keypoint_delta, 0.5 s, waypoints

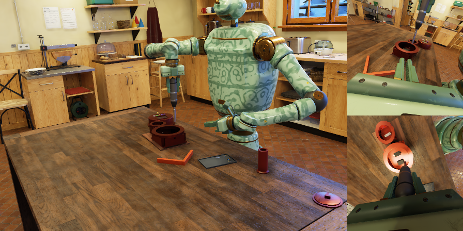R -21 332 1551, -1 100 0, 97 1 24, 36. L 130 459 1359, -73 23 65, 66 0 75, 7. Base. Camera 615, -2 29 96, 100 6 0

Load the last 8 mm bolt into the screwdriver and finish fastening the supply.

R475553543510500503490500499 L500500500503500504497500497 B500500500
